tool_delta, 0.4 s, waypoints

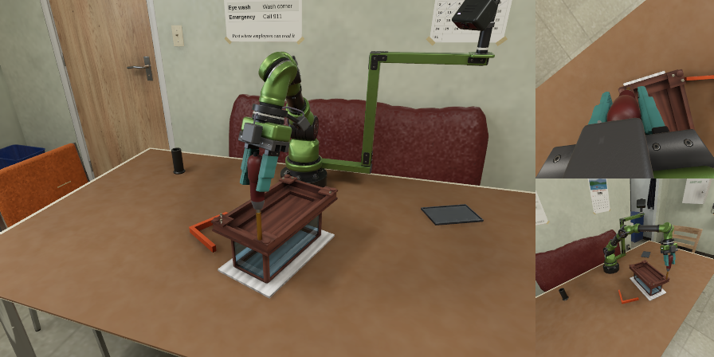R -37 334 679, -24 94 -25, -70 1 71, 39. Camera 625, -1 43 90, 100 3 0

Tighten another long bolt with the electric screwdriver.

R501500498500499500490
